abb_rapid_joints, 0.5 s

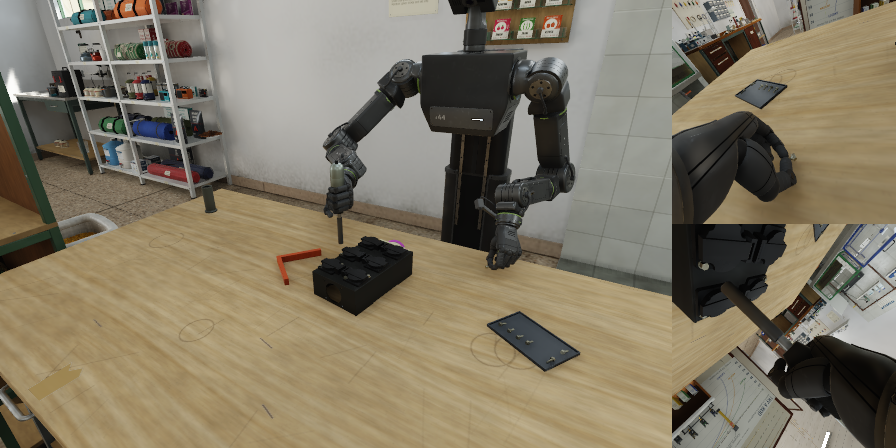R joints 39 34 -52 95 -6 -28 -37, 665 -124 218, 96 -26 -10, 24 96 -16, 0, tips 30 53 86, 17 29 61, 4 26 63, -7 22 60, -18 23 59. L joints -21 12 -7 123 -8 -62 57, 398 208 22, 20 -28 -94, -82 -57 0, 0, tips 14 -33 91, 16 -45 91, 5 -37 57, -8 -35 50, -18 -34 45. Torso joints 752. Base. Camera 1338 426 577, -72 -55 -42, -59 81 -5
T_ROB_R: MoveAbsJ [38.5,33.7,-52.1,95.5,-6.1,-27.8,-37.3], vmax, fine, tool0;
T_ROB_R: g_MoveTo 0.0;
T_ROB_R: Set_thumb [30.0,53.1,86.0];
T_ROB_R: Set_index [16.5,29.2,60.9];
T_ROB_R: Set_middle [4.3,26.2,62.7];
T_ROB_R: Set_ring [-6.7,22.4,59.5];
T_ROB_R: Set_little [-18.1,22.6,58.6];
T_ROB_L: MoveAbsJ [-21.0,11.8,-7.0,122.9,-8.5,-62.2,56.9], vmax, fine, tool0;
T_ROB_L: g_MoveTo 0.0;
T_ROB_L: Set_thumb [14.3,-33.0,90.7];
T_ROB_L: Set_index [15.8,-44.8,91.2];
T_ROB_L: Set_middle [5.3,-37.1,56.8];
T_ROB_L: Set_ring [-8.4,-35.2,49.9];
T_ROB_L: Set_little [-18.3,-34.3,45.5];
Set_torso [752.0];
Set_base [0.0,0.0,0.0];

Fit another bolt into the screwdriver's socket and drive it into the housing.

T_ROB_R: MoveAbsJ [38.7,33.7,-52.3,95.4,-5.6,-27.9,-37.4], vmax, fine, tool0;
T_ROB_R: Set_thumb [28.7,54.8,85.2];
T_ROB_R: Set_index [16.3,36.3,44.0];
T_ROB_R: Set_middle [4.7,38.2,46.8];
T_ROB_R: Set_ring [-9.1,37.0,44.6];
T_ROB_R: Set_little [-18.8,34.3,36.7];
T_ROB_L: MoveAbsJ [-26.2,12.3,-15.1,124.1,-21.8,-62.4,72.0], vmax, fine, tool0;
T_ROB_L: g_MoveTo 0.1;
T_ROB_L: Set_thumb [14.4,-35.6,89.6];
T_ROB_L: Set_index [16.3,-42.4,89.7];
T_ROB_L: Set_middle [5.3,-37.1,56.9];
T_ROB_L: Set_ring [-8.4,-35.5,49.2];
T_ROB_L: Set_little [-17.9,-34.3,44.7];
Set_torso [752.9];
Set_base [0.0,0.1,0.0];
